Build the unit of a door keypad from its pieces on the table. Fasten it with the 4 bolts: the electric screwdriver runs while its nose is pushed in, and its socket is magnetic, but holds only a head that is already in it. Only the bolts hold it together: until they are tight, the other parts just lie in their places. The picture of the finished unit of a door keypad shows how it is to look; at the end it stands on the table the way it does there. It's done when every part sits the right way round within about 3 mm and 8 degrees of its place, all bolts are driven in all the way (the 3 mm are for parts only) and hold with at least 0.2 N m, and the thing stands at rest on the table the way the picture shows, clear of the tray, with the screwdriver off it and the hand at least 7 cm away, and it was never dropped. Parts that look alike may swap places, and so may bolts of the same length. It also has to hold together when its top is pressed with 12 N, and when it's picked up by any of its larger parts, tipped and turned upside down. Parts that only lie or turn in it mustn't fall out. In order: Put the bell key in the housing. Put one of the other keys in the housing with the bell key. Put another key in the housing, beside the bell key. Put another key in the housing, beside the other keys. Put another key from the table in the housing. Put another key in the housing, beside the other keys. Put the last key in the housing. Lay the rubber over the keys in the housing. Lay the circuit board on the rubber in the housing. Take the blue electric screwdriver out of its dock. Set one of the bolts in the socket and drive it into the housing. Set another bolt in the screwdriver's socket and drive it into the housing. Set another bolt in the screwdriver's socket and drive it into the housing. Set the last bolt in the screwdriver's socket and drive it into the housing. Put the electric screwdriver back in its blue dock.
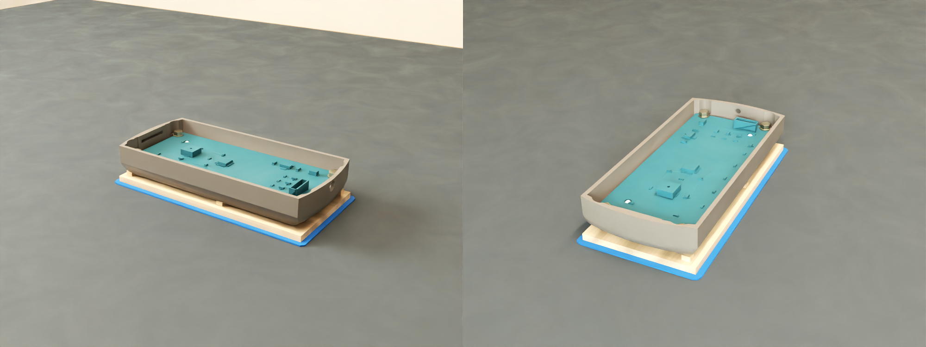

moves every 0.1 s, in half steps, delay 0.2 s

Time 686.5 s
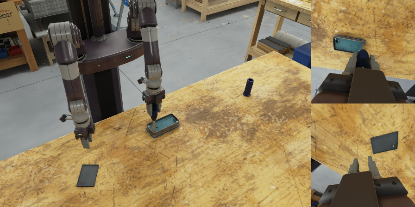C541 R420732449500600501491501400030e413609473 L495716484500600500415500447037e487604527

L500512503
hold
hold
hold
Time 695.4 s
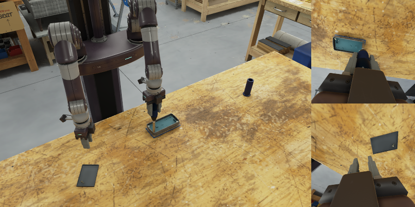C541 R420732449500600501491501400030e413609474 L495716485500600500415500447037e487605528

L500510503
hold
hold
hold
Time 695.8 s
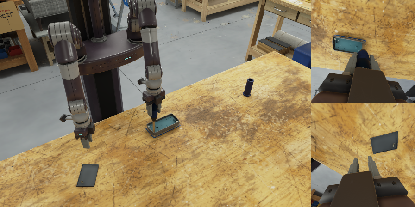C541 R420731449500600501491501400030e413609474 L495717484500600500415500447037e487606528

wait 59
R500500497500494500477
R498502486500480500500
R493508468500468500500
R489518450500464500500
R485526435500464500500
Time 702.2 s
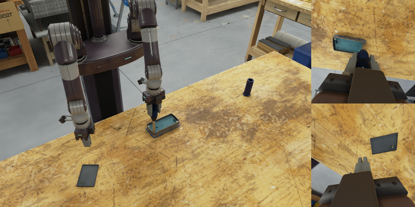C541 R420732448500600501498501400004e413610473 L495717484500600500415500447037e487606528

R484536422497464500500
R483542417497464500500
R482544416497464500500
R483542421497464500500
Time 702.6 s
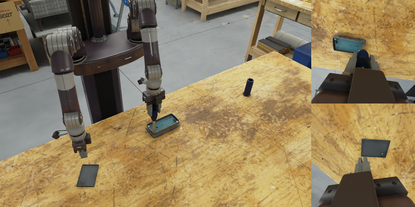C541 R417738434500600501525501403004e410620468 L495717484500600500415500447037e487606528

R483542431497464500500
R487538446497466500500
R492532467497470500500
R496526482497476500500
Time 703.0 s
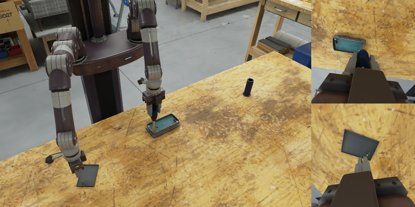C541 R413747417500600502550501413004e406639463 L495717484500600500415500447037e487606528

R499518494
R503510502
R507504505
R509502509
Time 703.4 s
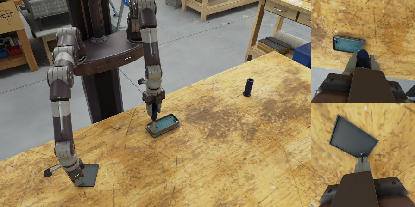C541 R412754412500600501564501423004e405649463 L495717484500600500415500447037e487606528

R512500511
R512500511
R512498511
R513498512
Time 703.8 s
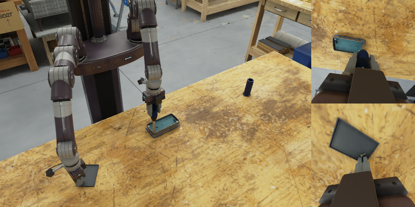C541 R413755413500600501564501423004e406649463 L495717484500600500415500447037e487606528

R515498510
R512498511
R512496511
R512496511
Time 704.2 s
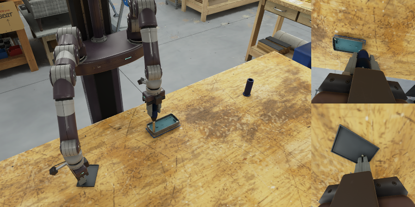C541 R416755415500600501564500423004e408647463 L495717484500600500415500447037e487606528

R510494510
R508490506500496500500
R505488503500486500500
R503488500500476500522
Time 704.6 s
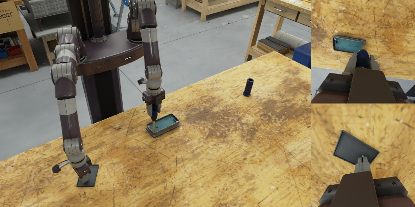C541 R418754417500600500564500423004e409645463 L495717484500600500415500447037e487606528

R506490499500470500500
R506492499500474500500
R504496501500484500500
hold
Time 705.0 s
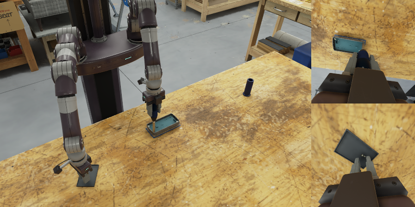C541 R419752417500600500575500434026e410643463 L495717484500600500415500447037e487606528

R500498503500500500500
hold
hold
hold
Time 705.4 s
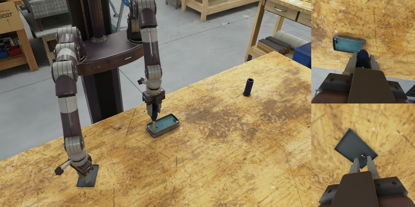C541 R420752417500600501579500439026e410643464 L495717484500600500415500447037e487606528

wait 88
R502498501500492500500
R503498500500480500500
R506498499500472500500
R506498499500468500500
R503498500500468500500
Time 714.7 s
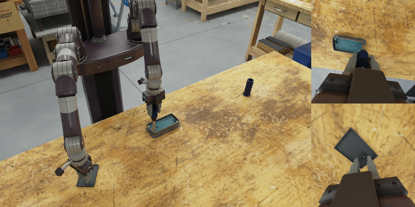C541 R420752417500600501582500442026e410644464 L495717484500600500415500447037e487606528

R503498500500468500500
R503498500500468500500
R506500499500468500500
R506500499500470500500
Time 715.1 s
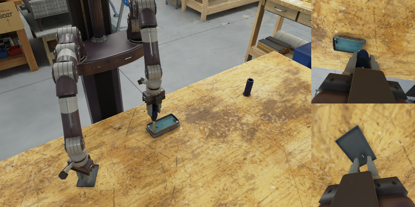C541 R420752416500600501593500463026e410644464 L495717484500600500415500447037e487606528

R504498498500470500500
R503498500500476500500
R502498501500488500500
hold
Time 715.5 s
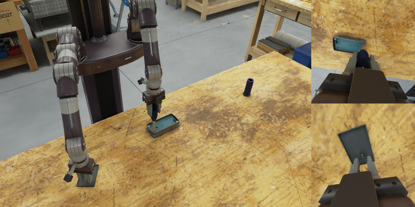C541 R421752415500600501599500489026e411646464 L495717484500600500415500447037e487606528

hold
hold
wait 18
R500498503500500500484
R500502503
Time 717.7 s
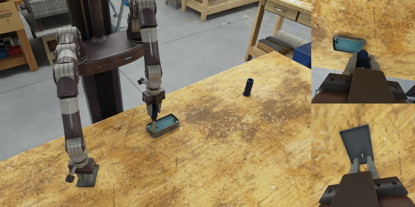C541 R421752415500600501600500494026e411646464 L495717484500600500415500447037e487606528

R500506503
R500508503497500500500
R502508501
R502506501
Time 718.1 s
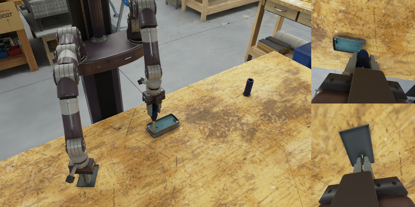C541 R421753415500600501600500494009e411647464 L495717484500600500415500447037e487606528

R502506501
R500506503
R500504503
R499502502
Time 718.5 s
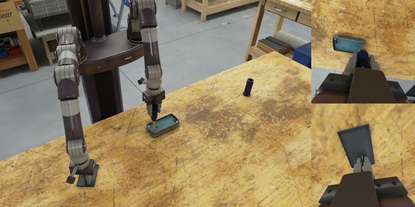C541 R421755415500600500600500494009e411648464 L495717484500600500415500447037e487606528

R500504500
R502504501
R502504501
R500498503 L502496501
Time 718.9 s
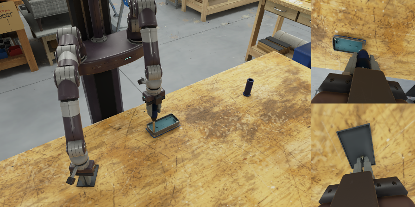C541 R421756415500600500600500494009e411649464 L495717484500600500415500447037e487606528

hold
hold
hold
hold
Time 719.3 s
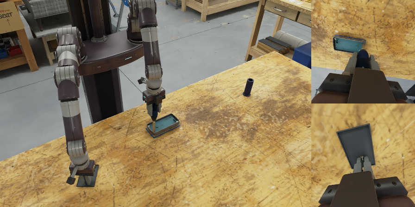C541 R421756415500600500600500494009e411649464 L495716484500600500415500447037e487605528

hold
R502498501500500500491
hold
R500498503
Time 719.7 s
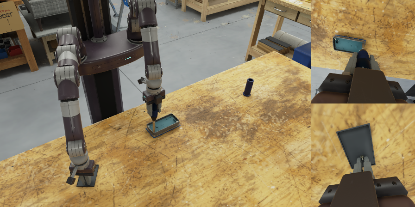C541 R421756415500600500600500494009e411649464 L495716484500600500415500447037e487605528

hold
hold
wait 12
R500486503 L500498503
R500466507502502501500 L500490503
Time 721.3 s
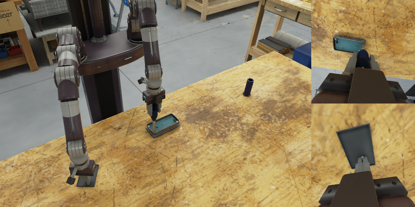C541 R421756415500600500600500494003e411649464 L495716484500600500415500447037e487605528

R497454510497508505500 L500482503
R494458518487518511500 L500474500
R493464524479524509500 L499464502
R493466527476524503500 L495456504
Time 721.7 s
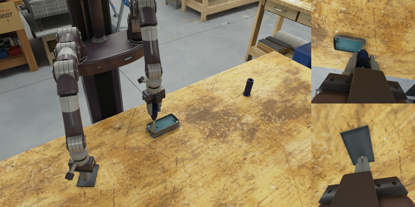C541 R421751416499600499600501491003e411642464 L495715484500600500415500447037e487604529

R497468528477522494500 L483444503
R500472527479522485500 L467432498
R501476526482522477500 L455422497
R501478523483522476500 L447420502
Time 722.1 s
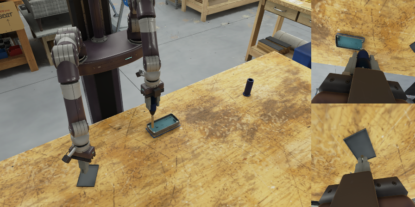C541 R420744421495598483596500474003e413627467 L494706484500600500415500447037e485599532

R505478523484522474500e483478517 L444422502
R513480524484522474500 L447430502e474472523
R520484524487520473500e492490514 L456440500
R526484521489518470500 L467452498e484478508
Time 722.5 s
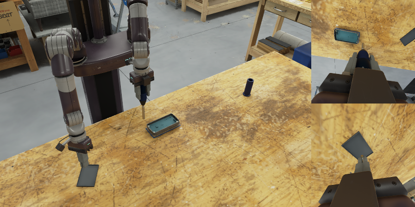C541 R420739426510594468588476458003e409620469 L481689484500600499415500447037e479591540

R535490530495516469500 L479472502
R541484532499514467500
R544490534503512465500
R550484526507510463500
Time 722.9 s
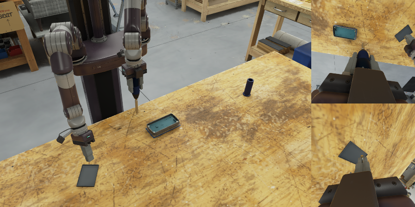C541 R426735430525588460574456449003e409617471 L475680483500600500415500447037e475586543

R554486521513508465500
R553488523516508467500
R551488525516508467500
R552486527518506468500
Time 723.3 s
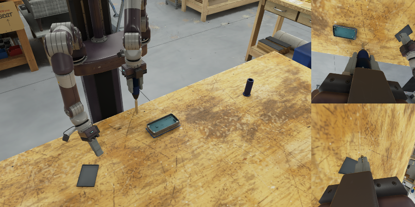C541 R437733435543582462556443440003e409617471 L475680483500600500415500447037e475586543

R548488532521504471500
R545490540524504470500
R541490546524506470500
R533490553523504472500
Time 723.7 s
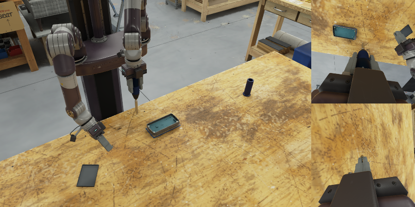C541 R446731440557576469541441430003e410618470 L475680483500600500415500447037e475586543

R530490558524504473500
R528490560525504471500
R528490560525502471500
R527490559525502471500
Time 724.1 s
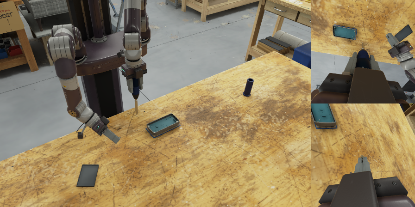C541 R455728452572566480524449418003e411621470 L475680483500600500415500447037e475586543

R522490558526502474500
R521490557526502474500
R519490556526502474500
R516490553527502473500
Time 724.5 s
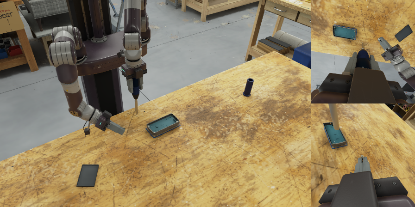C541 R460726464584554490513462409003e411626468 L475680483500600500415500447037e475586542

R514492549525502471500
R512492548524504473500
R512492545524506473500
R509492539524506473500
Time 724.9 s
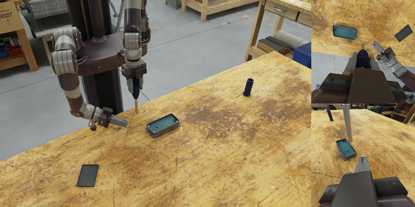C541 R464724475593537496505479402003e411634467 L475680483500600500415500447037e475586542

R509494531521508474500
R511494525519508477500
R522496518514506483500
R532500511 L500496503
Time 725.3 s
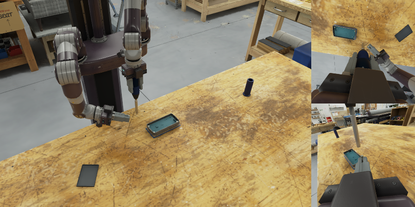C541 R466723482598520496497496400003e412645466 L475680483500600500415500447037e475586542

R528502505501502498500
R515502503
hold
hold
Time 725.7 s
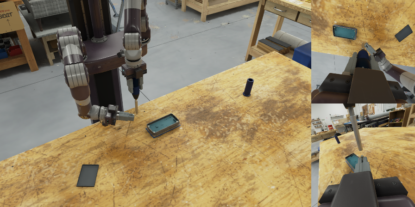C541 R471723484599515495494501400003e419649468 L475680483500600500415500447037e475586542

hold
hold
R500498503
hold
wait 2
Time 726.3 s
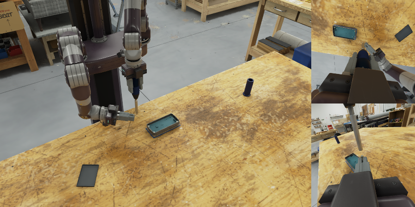C541 R471724484599515494494501400003e419650469 L475680483500600500415500447037e475586542

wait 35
R506494502
R514492500
R518492503
R515494503
R509496501
R503496502
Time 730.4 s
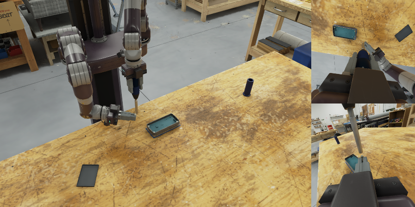C541 R474723484599515495494501400003e422648469 L475680483500600500415500447037e475586542

hold
hold
hold
hold
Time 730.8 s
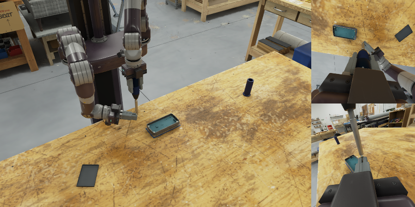C541 R475722484599515494494501400003e424648470 L475680483500600500415500447037e475586542

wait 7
R500496503
R502492501
R502490501
R500488503
R500488503
R500486503
